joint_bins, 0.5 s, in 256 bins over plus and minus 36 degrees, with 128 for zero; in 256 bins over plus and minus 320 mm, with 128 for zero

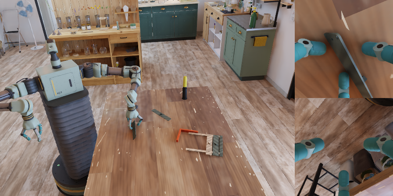R joints 108 63 -105 130 -116 103 138, 368 -290 175, -1 0 -100, 26 97 0, 64, tips 0 -40 142, 35 20 142, -35 20 141. L joints 76 63 -96 106 -128 87 87, 436 363 10, 1 0 -100, 39 92 0, 57, tips 0 37 138, 32 -18 138, -32 -18 138. Torso joints 317. Base. Camera 1760 -287 1112, -74 44 -51, 54 84 -6

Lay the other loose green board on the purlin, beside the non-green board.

128 128 128 128 128 128 128 115 128 128 128 128 128 128 128 128 128 128 126 129 137 124 132 138 55 128 125 128 124 130 127 132 130 127 128 128 128 128
